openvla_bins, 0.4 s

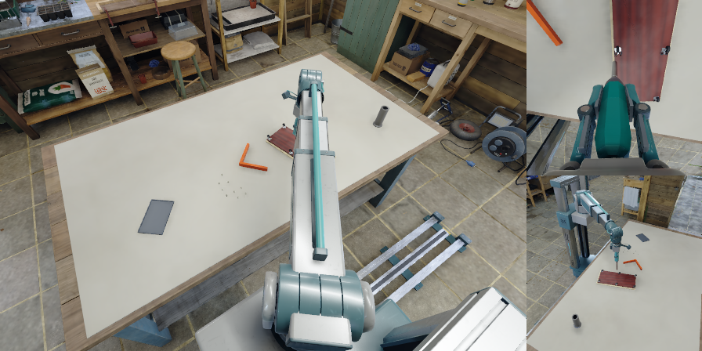R 148 -188 1048, -5 59 81, 68 -58 46, 28. Base. Camera 902, 0 -61 -79

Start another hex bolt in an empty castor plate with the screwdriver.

182 153 106 128 128 128 0 128 128 128
